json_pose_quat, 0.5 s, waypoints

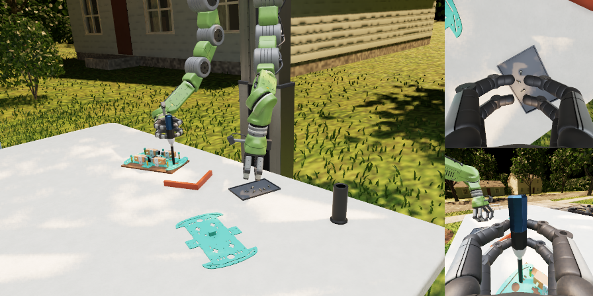R 505 67 151, 44 90 0, 90 -44 -2, 21, tips 19 -19 145, 18 18 144, -18 18 145, -18 -18 144. L 465 453 57, 11 -10 -99, -70 -72 0, 13, tips 18 14 130, 18 -14 130, -18 -14 130, -18 14 130. Base. Camera 1251 1223 550, -62 -71 -33, -74 67 -5
{"right": {"position": [0.505, 0.067, 0.151], "rotation": [0.379, -0.604, -0.366, -0.598], "gripper": 0.021, "thumb": [0.019, -0.019, 0.145], "index": [0.018, 0.018, 0.144], "middle": [-0.018, 0.018, 0.145], "ring": [-0.018, -0.018, 0.144]}, "left": {"position": [0.465, 0.453, 0.057], "rotation": [0.027, 0.924, -0.375, 0.072], "gripper": 0.013, "thumb": [0.018, 0.014, 0.130], "index": [0.018, -0.014, 0.130], "middle": [-0.018, -0.014, 0.130], "ring": [-0.018, 0.014, 0.130]}, "base": [0.000, 0.000, 0.000]}

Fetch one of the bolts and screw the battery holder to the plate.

{"right": {"position": [0.503, 0.066, 0.163], "rotation": [0.379, -0.606, -0.366, -0.596], "gripper": 0.006, "thumb": [0.018, 0.005, 0.133], "index": [0.018, -0.017, 0.125], "middle": [-0.017, -0.017, 0.126], "ring": [-0.017, 0.018, 0.124]}, "left": {"thumb": [0.018, 0.014, 0.131]}}
